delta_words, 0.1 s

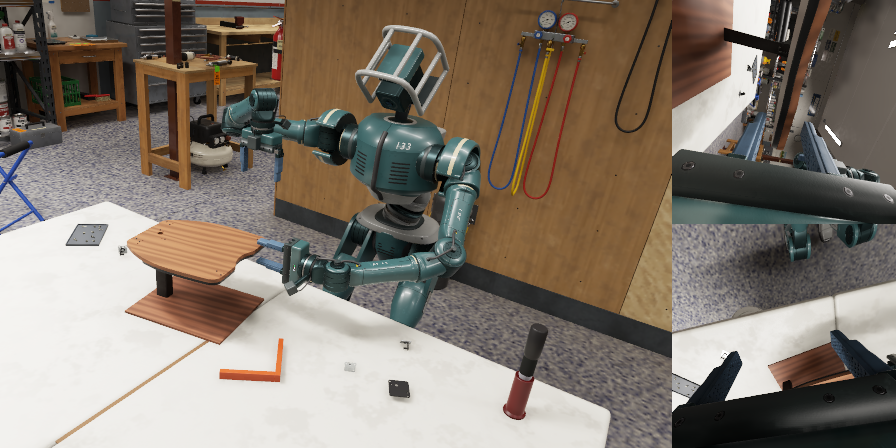R -168 517 1459, 0 100 0, 85 0 -53, 110. L -125 634 1194, -90 0 44, 0 -100 0, 44. Base. Camera 808, 4 41 91, 100 -10 0

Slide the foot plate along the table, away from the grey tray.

L left 10 away 5 tipaway 0
